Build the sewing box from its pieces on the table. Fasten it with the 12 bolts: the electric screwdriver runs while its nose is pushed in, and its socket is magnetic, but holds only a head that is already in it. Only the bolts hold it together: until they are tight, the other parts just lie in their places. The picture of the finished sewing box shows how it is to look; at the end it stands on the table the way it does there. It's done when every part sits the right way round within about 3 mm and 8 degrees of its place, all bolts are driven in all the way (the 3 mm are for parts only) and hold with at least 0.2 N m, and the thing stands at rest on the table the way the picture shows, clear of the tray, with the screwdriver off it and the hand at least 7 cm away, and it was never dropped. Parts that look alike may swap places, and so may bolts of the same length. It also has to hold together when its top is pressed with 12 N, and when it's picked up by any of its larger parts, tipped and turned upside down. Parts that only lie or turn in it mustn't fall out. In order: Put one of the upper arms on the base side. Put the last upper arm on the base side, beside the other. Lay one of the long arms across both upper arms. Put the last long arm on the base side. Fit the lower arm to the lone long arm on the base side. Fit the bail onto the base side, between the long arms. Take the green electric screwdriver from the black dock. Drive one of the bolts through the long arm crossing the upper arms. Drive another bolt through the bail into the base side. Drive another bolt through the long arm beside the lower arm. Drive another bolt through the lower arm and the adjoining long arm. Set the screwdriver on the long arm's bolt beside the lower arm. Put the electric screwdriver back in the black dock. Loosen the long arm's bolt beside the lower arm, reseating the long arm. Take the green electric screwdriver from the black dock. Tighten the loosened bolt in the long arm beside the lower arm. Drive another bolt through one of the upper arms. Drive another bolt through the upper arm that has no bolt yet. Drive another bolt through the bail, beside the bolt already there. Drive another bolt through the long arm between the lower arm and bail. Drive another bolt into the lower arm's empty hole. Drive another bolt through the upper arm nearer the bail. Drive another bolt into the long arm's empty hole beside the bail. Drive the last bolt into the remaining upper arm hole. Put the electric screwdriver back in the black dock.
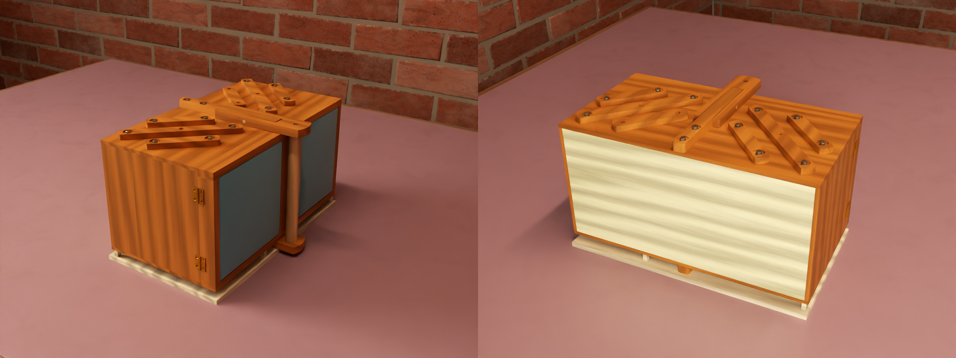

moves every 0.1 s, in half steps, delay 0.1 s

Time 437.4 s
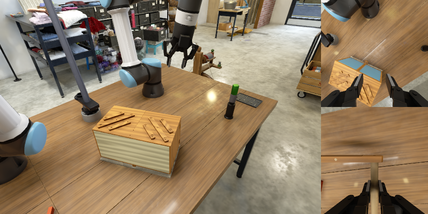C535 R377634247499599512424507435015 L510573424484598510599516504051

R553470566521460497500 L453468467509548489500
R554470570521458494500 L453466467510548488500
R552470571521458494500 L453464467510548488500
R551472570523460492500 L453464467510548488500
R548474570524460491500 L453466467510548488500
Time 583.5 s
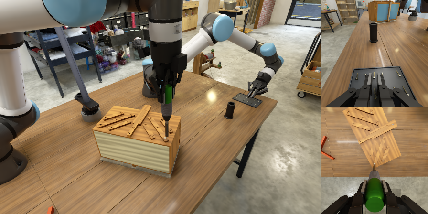C535 R500572360500600502569499573031 L630650487435552444435500576010

R495508507
R494510508
R495508507
R497508506
R500506503
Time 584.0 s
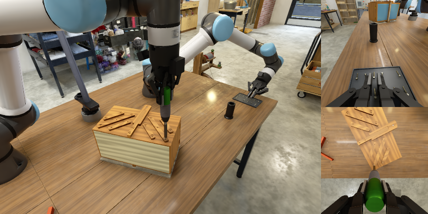C535 R499575362500600502569499573031 L630650487435552444435500576010

R500504500
R500504500
R500504500
hold
R500506500
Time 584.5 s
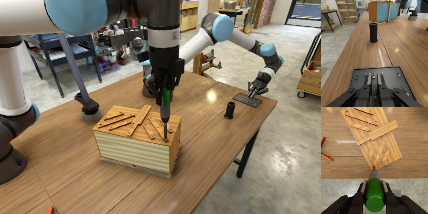C535 R499575362500600501569499573031 L630650487435552444435500576010

R500508500
R500508500
hold
R500508500
hold
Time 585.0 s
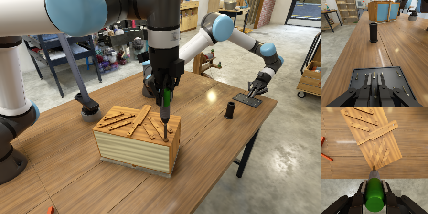C535 R499576362500600501569499573031 L630650487435552444435500576010

hold
hold
R500508500
hold
hold
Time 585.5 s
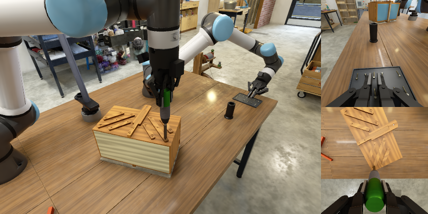C535 R499576362500600501569499573031 L630650487435552444435500576010

hold
R500508500
hold
R501508501
hold
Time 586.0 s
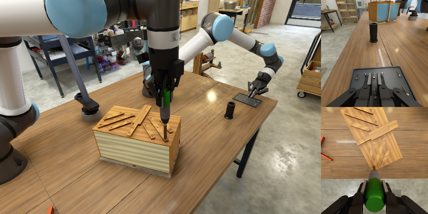C535 R499576362500600501569499573031 L630650487435552444435500576010

hold
R500508500
hold
R501508499
hold
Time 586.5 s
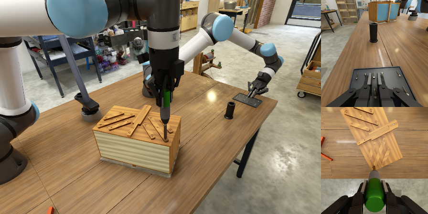C535 R499576362500600501569499573031 L630650487435552444435500576010

hold
hold
R500508500
hold
hold
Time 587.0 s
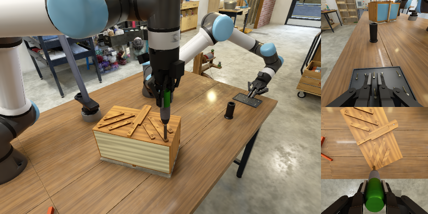C535 R499576362500600501569499573031 L630650487435552444435500576010

hold
R500508500
hold
hold
hold
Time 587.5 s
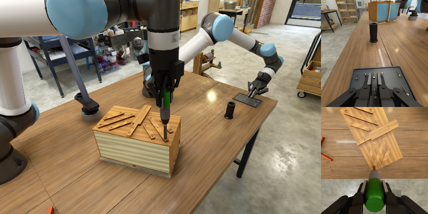C535 R499577362500600501569499573031 L630650487435552444435500576010

hold
hold
hold
R501508499
hold
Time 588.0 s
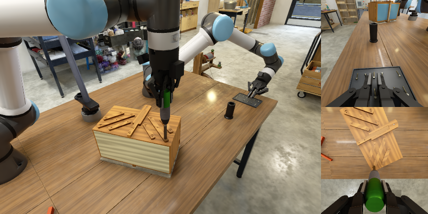C535 R499577362500600501569499573031 L630650487435552444435500576010

hold
R501508501
hold
hold
R500508500
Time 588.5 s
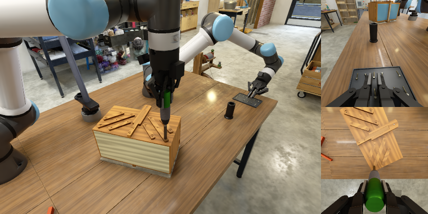C535 R499577362500600501569499573031 L630650487435552444435500576010

hold
R500508500
hold
hold
hold
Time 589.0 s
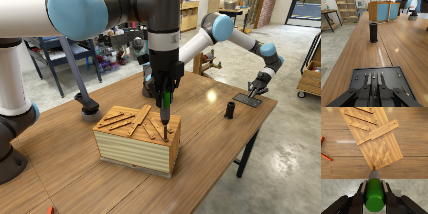C535 R499577362500600501569499573031 L630650487435552444435500576010

hold
hold
hold
hold
hold
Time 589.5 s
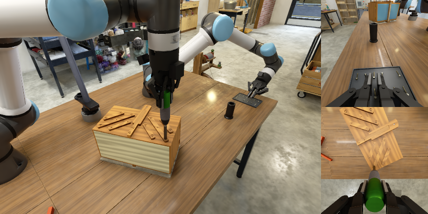C535 R499577362500600501569499573031 L630650487435552444435500576010

R501508499
hold
hold
hold
R500508500
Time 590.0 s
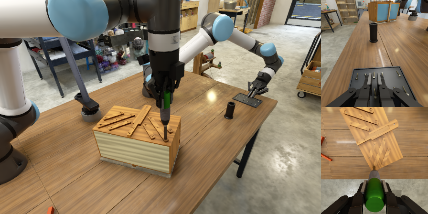C535 R499577362500600502569499573031 L630650487435552444435500576010

hold
hold
hold
hold
hold
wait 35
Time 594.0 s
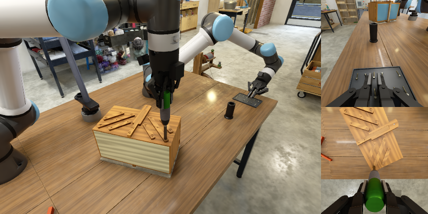C535 R499577362500600502569499573031 L630650487435552444435500576010

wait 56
L499502499
L497504497
L495506494
L492510491
L488512490
L489512491
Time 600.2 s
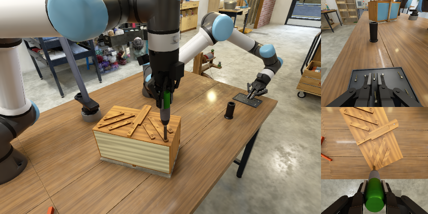C535 R499577362500600502569499573031 L628652485435552444435500576010

L493510493
L499510496
L501506499
L500504500
L500502500
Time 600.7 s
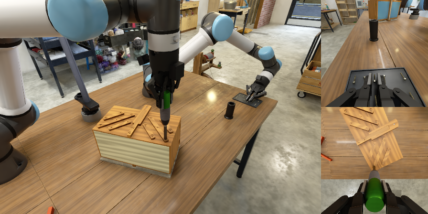C535 R499577362500600502569499573031 L627654484435552444435500576010

hold
L500502500500498500495
L500502500500498500495
L500502500500500500495
L500502500
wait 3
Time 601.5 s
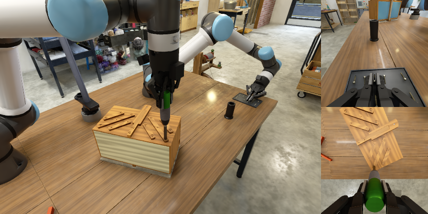C535 R499577362500600502569499573031 L627654484436552444434500575006

hold
hold
hold
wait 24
L500498500
L500494500
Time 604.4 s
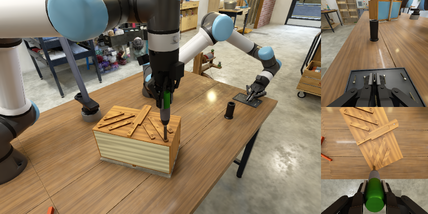C535 R499577362500600502569499573031 L627654484436552444434500575006

R500506500 L496482498500502497500
R500502500 L492472494497504494500
R500496500 L483462488493508490500
R500490500 L470460479491514487500
R501480499 L457454469484522480500
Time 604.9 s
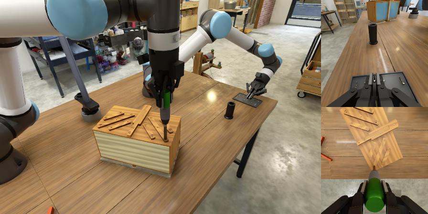C535 R499577362500600502569499573031 L624647482436554445438506578006

R500466497 L445456461481526474500
R493462493 L439456455478530471500
R487460482 L434456449477534469500
R477462472 L433458451477536469500
R466464463 L433456448477536469500
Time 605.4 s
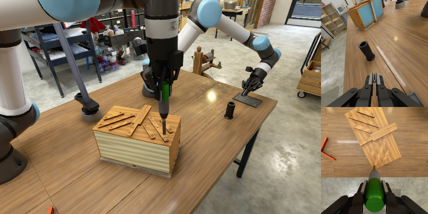C535 R498569360500600502569499573031 L610636472436559450463533587006

R457466450 L434458447476536471500
R449468439 L433458445477536472500
R445470434 L434458447477536472500
R444470437 L437458449477538472500
R443468436 L434458449478540474500
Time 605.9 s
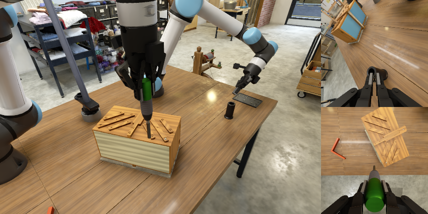C535 R486560346501600502569498573031 L591625457438566458506557582006

R442470434 L432458454477540475500
R445472434 L434458452478540477500
R446474436 L434458449478540477500
R447474437 L433458451478540477500
R450472440 L434458452478540479500
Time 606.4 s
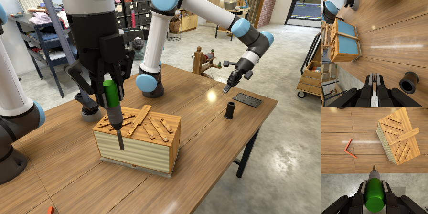C535 R470553328501600502569498573031 L572614443441573466549566557006

R455476449 L435458451480542481500
R463480460 L435460451480544481500
R477486475 L433466451480544481500
R485492484 L428472449480544481500
R493496493 L427480448479544484500
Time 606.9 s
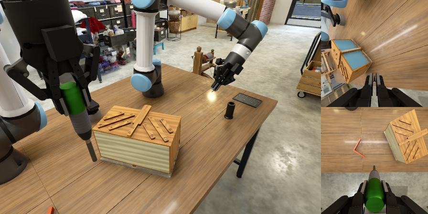C535 R459547316501600502569498573031 L554603430444579475577561517006

L427486445479544484500
L426494443479544484500
L426496443481546485500
R500498500 L427500445482546487500
L427502445481546488500
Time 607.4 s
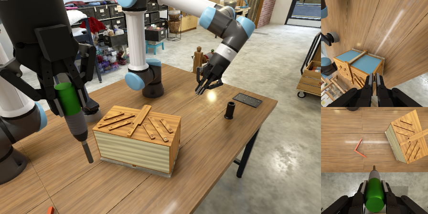C535 R458547315500600501569499573031 L533600415447583483583547471006

L426504446481546488500
L427502448482546489500
L427502445482546489500
L426504441482548489500
L427502442483548491500
